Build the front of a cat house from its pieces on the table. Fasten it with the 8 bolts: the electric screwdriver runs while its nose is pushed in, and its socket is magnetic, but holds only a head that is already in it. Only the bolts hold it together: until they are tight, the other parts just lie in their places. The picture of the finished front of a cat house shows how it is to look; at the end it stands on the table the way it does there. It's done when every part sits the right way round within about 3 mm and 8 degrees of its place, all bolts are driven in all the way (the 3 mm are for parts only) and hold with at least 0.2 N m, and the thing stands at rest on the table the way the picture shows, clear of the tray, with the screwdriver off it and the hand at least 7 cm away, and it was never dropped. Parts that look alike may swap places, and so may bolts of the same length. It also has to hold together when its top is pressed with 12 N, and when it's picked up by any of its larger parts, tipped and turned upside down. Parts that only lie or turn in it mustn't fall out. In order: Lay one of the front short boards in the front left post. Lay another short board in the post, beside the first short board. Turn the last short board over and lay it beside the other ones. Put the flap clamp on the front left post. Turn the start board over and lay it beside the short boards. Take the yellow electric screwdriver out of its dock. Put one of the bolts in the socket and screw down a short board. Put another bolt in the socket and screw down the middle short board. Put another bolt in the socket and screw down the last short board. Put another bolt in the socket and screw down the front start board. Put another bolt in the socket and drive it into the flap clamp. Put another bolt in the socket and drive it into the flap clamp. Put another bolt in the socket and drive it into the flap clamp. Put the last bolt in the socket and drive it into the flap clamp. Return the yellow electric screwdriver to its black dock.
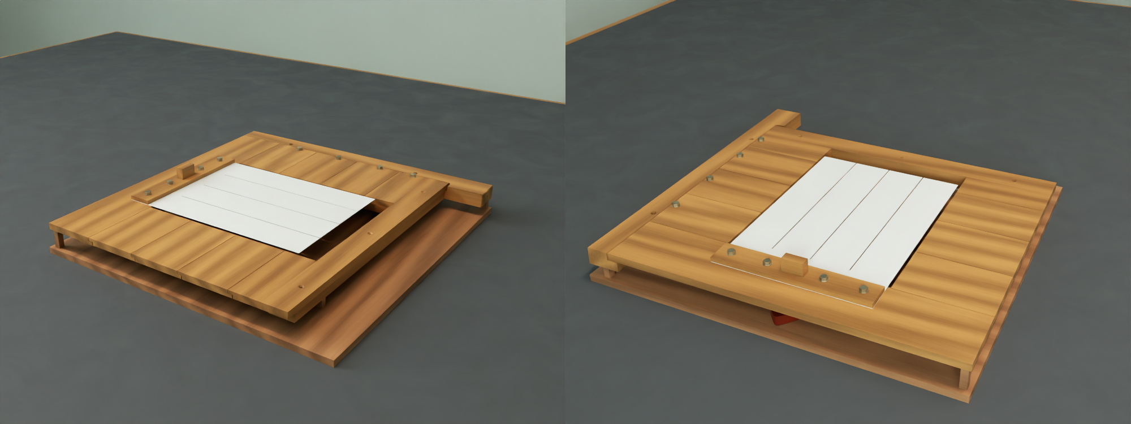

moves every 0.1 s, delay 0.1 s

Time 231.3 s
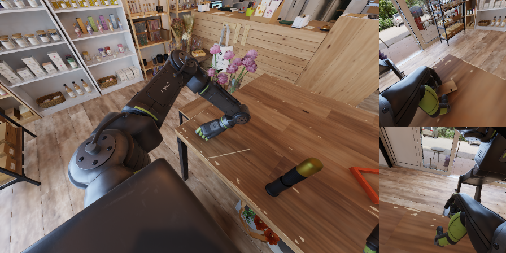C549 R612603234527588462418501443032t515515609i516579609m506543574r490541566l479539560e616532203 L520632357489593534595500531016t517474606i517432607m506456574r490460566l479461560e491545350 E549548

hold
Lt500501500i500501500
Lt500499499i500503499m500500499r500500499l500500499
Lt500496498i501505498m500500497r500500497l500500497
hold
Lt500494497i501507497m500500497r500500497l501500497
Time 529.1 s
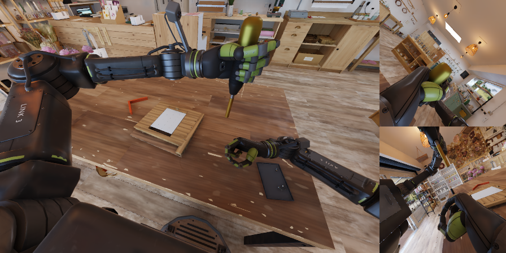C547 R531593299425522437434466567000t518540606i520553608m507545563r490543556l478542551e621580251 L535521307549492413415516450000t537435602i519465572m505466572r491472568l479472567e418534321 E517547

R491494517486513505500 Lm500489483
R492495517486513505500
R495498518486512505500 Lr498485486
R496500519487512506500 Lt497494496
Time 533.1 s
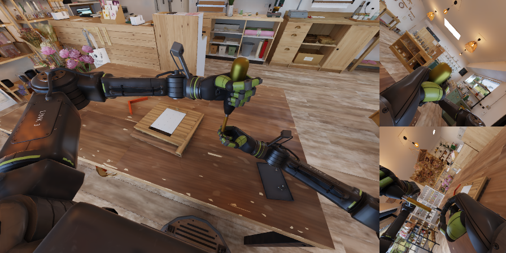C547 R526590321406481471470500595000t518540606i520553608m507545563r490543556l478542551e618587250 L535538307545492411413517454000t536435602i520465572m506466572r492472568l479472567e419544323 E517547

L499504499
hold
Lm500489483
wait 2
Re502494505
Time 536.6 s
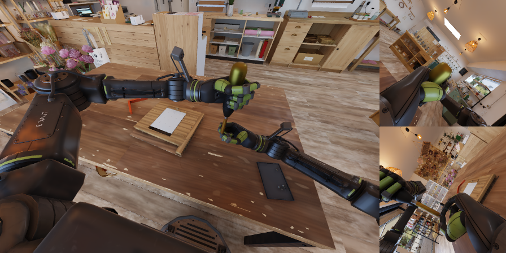C547 R526586321411481459458499591000t518540606i520553608m507545563r490543556l478542551e618582255 L535540307545492411413517454000t536435602i520465572m506466572r491472567l479472567e419545323 E517547

R500499498500508500500 Lm499489483
R500499497500514500500
R500498497500516500500 Lt498495497r498485484
R500498498500517500500 Li502492482
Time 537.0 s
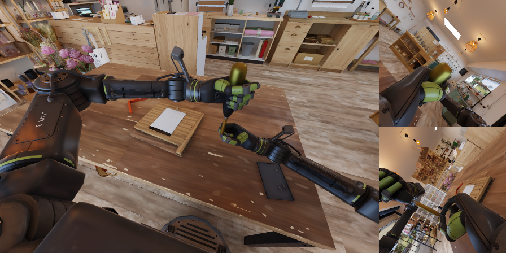C547 R526586321407481470469500595000t517540606i520553608m507545563r490543556l478542551e619583252 L534540307545492411413516454000t536435602i519465572m505466572r491472567l479472567e419545323 E517547

R500499498500515500500 Lr499485485
R499499499500504500500
R499499500500493500500
R499499501500487500500 Lm500489483
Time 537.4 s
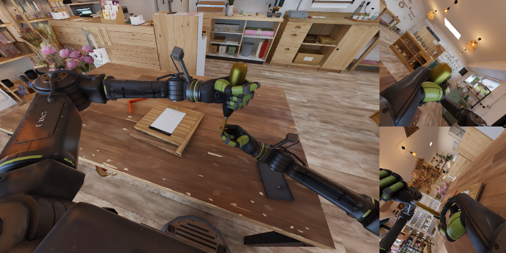C547 R526586322404481482482500598000t517540606i520553608m507545563r490543556l478542551e620586246 L535540307545493411413516454000t536435602i519465572m505466572r492472567l479472567e419545323 E517547

R499499500500486500500 Lr498485485
R499498499500491500500
Ll498489480
Li503492483
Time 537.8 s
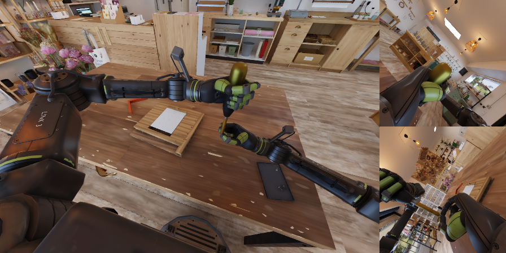C547 R526586321407481468467500594000t517540606i520553608m507545563r490543556l478542551e619582252 L535540307545492411413516454000t536435602i519465572m505466572r491472567l479472567e419545323 E517547

hold
Re501491505 Lm501489483r498485486l499489480
hold
hold
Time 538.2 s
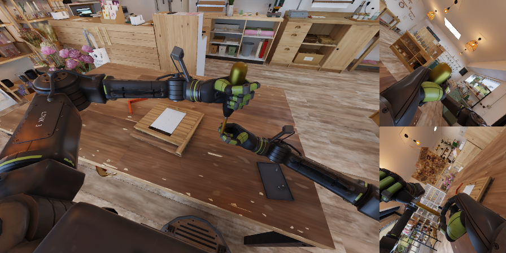C547 R526586321407481467467500594000t517540606i520553608m507545563r490543556l478542551e619581253 L535540307545493411413516454000t537435602i520465572m506466572r491472568l479472567e419545323 E517547

hold
hold
hold
Lm500489483
hold
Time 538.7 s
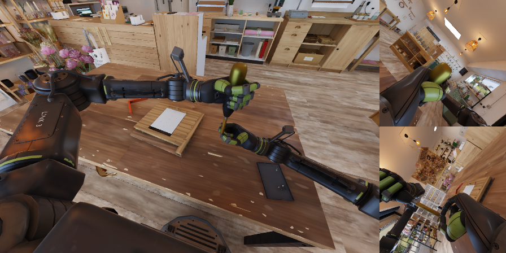C547 R526586321407481467467500594000t517540606i520553608m507545563r490543556l478542551e619580253 L535540307545493411413516454000t537435602i520465572m506466572r491472568l479472567e419545323 E517547

hold
Ll499489479
Li502492482
Lm499489483
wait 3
R499499499
hold
hold
Lr498485486
hold
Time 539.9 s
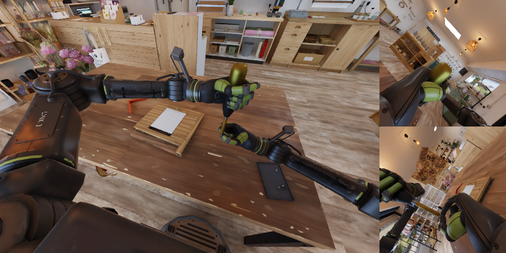C547 R526586321407481468467500594000t517540606i520553608m507545563r490543556l478542551e619580253 L535540307545493411413516454000t537435602i520465572m505466572r491472568l479472567e419545323 E517547

Lm500489484
hold
hold
hold
hold
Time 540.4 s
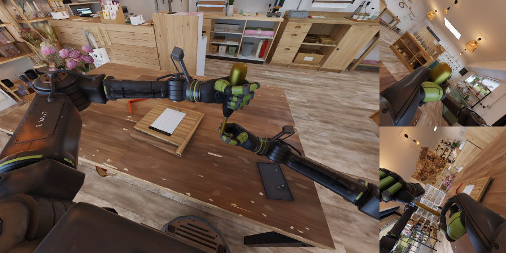C547 R526586321407481468467500594000t517540606i520553608m507545563r490543556l478542551e619580253 L535540307545493411413516454000t537435602i520465572m505466572r491471569l479472567e419545323 E517547

Rt501503498i500497498
Rt500501500i500499500
Rt500499500i500501500 Li502492483r498486484
Rt500496500i500504500
Rt500494501i500507500m500500501r500500501
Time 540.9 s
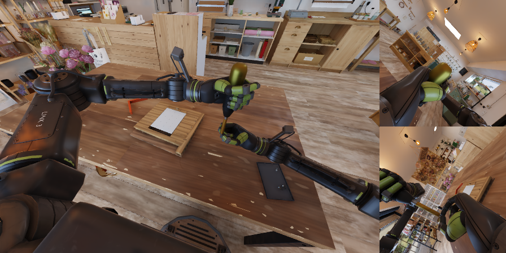C547 R526586321407481468467500594000t517540606i520553608m507545563r490543556l478542551e619580253 L535540307545493411413516454000t537435602i520465572m505466572r491471569l479472567e419545323 E517547

Rt500492501i499508500m500499505r500497503l501498503 Lm501489483
Rt500495500m500500506r500498506l500498505
Ri498503500m500500506r500499504l500499504
R500500499m500500506r500500503l500500502 Ll500489480
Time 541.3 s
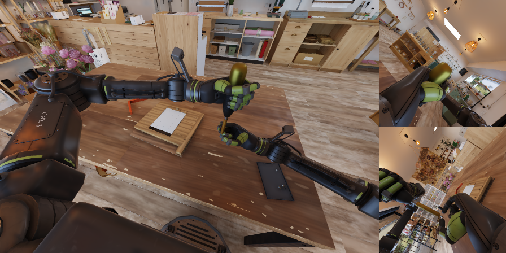C547 R526586321407481468467500594006t517532607i519561608m507544568r490540560l479540555e619580253 L535540307545492411413517454000t537435602i520465572m506467572r491471569l479472567e419545323 E517547

R502501500i499500500r500500502l500500502
R506503501m499500503r500500502 Lr499486483
R511507504501499499500r500500502l500500502 Lm500489484l499489480
R515511509502499497500m500500501r500500502l500500502 L499498500
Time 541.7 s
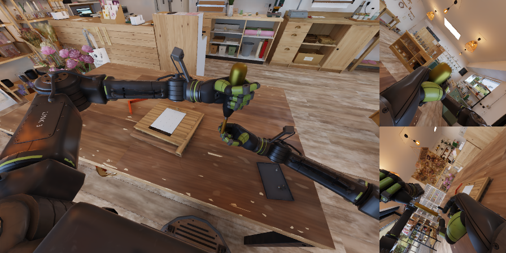C547 R528587322407481467467500594006t517532606i518562608m506544573r490540563l478540557e619580253 L535540307545492411413517454000t537435602i520465572m506467572r491471569l480472567e419545323 E517547

R517515515504497494500r500500502 L498498503501499500500
R518517520507495491500r500500502l501499502 L496499509501497500500
R519517524509494488500 L492502521501494501500
R520516525509494486500 L488507532501491501500
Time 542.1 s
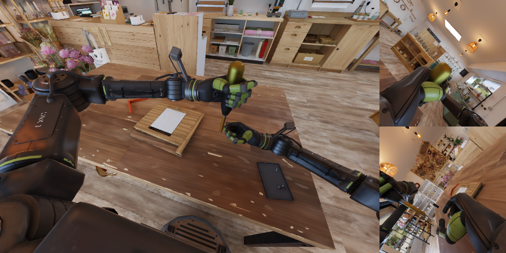C547 R535595329408493461462496592006t517532606i518562608m507544574r490540566l479539559e617579258 L534540310548492412414517452000t537435602i520465572m506466572r491471569l479472567e418546323 E517547

R522512523508493485500 L485512539501489500500m499489484
R524507521508493485500 L484516543501487500500
R526502519508493485500 L484517545500486500500
R527498517507494484500 L484517545500487500500r498486483
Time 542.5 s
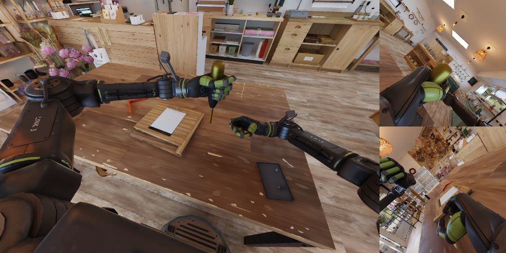C547 R546601339413518453452495587006t517532606i518562608m507544574r490540566l479539560e611574269 L528546328562493422424517438000t537435602i520465572m505466572r491471568l479472567e413548320 E517547

R527494515506494484500 L484517545501487501500
R524492512505495486500 L484517544501487501500
R518493508504497490500 L483517544501486501500
R511494504503498494500 L484517544501486500500
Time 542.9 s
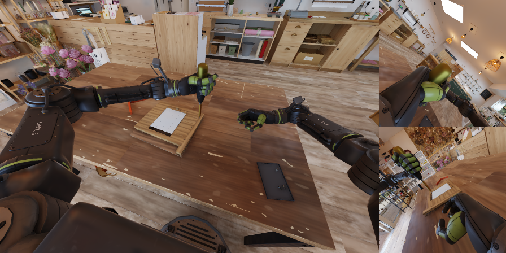C547 R557600345423539449444499583006t517532606i518562608m507544574r490540566l479539560e605566277 L522555349576492435437516424000t537435602i520465572m505466572r491472567l479472567e410553318 E517547

L485517544501486500500
R501498499 L486517544500487501500m500489483
L485517544500487501500r498485485
L485517543500486500500
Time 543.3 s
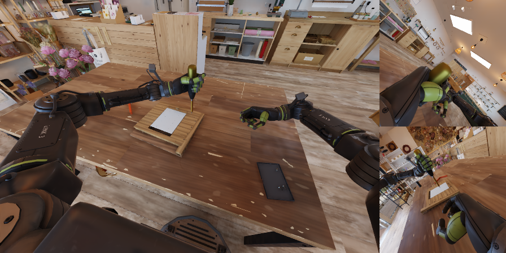C547 R559599346426543449443499582006t517532606i518562608m507544574r490540566l479539560e604564279 L515563370587492452453516413000t537435602i520465572m505466572r491472567l479472567e410558318 E517547

L486518542500487501500
L488518539500488501500
L491517530501490501500l499489481
L494516519501493501500
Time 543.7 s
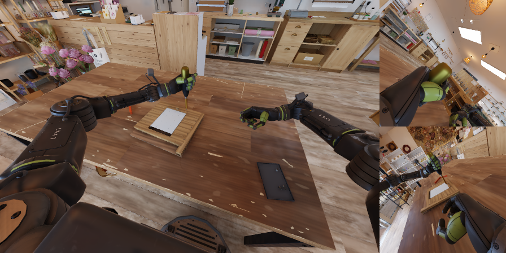C547 R559599346425543449443499582006t517532606i518562608m507544574r490540566l479539560e604564278 L509572388595492468470516406000t537435602i520465572m505466572r491472567l479472567e415564320 E517547

L498511509m501489484r498485486
L500506502500498500500
hold
hold
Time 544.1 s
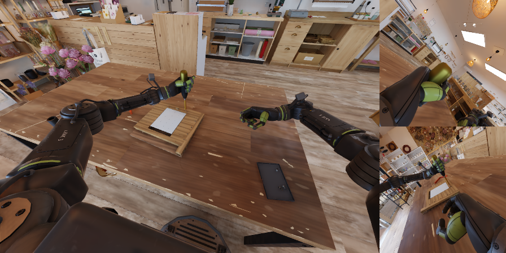C547 R559599346425543449443499582006t517532606i518562608m507544574r490540566l479539560e604564278 L508577392596492473475517405000t537435602i520465572m506466572r491472568l479472567e418568320 E517547

hold
hold
L501498498500500502500
Lm500489483l498489481
hold
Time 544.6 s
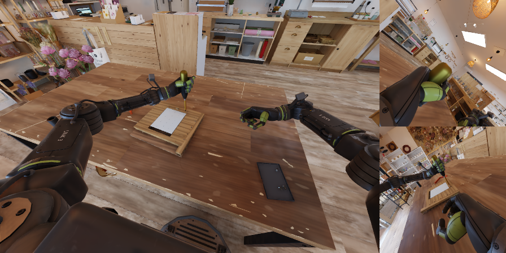C547 R559599346425543449443499582006t517532606i518562608m507544574r490540566l479539560e604564278 L508577392596492473475516405000t537435602i520465572m506466572r491472568l479472567e418568320 E517547

L500498499
Ll499489481
Lr498485486
hold
